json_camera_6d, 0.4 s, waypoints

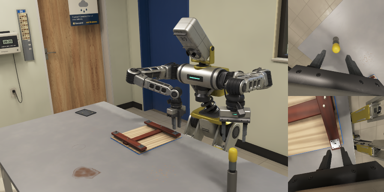R 195 181 1773, 5 95 29, 79 -22 57, 30. L 352 164 1167, 5 96 29, -96 -4 27, 64. Base. Camera 1529, -5 -96 -29
{"right": {"position": [0.195, 0.181, 1.773], "rotation": [-0.607, -0.203, 0.768, 0.793, -0.217, 0.569], "gripper": 0.030}, "left": {"position": [0.352, 0.164, 1.167], "rotation": [-0.271, 0.287, -0.919, -0.962, -0.036, 0.272], "gripper": 0.064}, "base": [0.000, 0.000, 0.000]}

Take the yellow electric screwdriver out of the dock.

{"right": {"position": [0.195, 0.181, 1.773], "rotation": [-0.607, -0.203, 0.768, 0.793, -0.218, 0.569], "gripper": 0.030}, "left": {"position": [0.357, 0.270, 1.196], "rotation": [-0.271, 0.287, -0.919, -0.962, -0.036, 0.272], "gripper": 0.056}, "base": [0.000, 0.000, 0.000]}
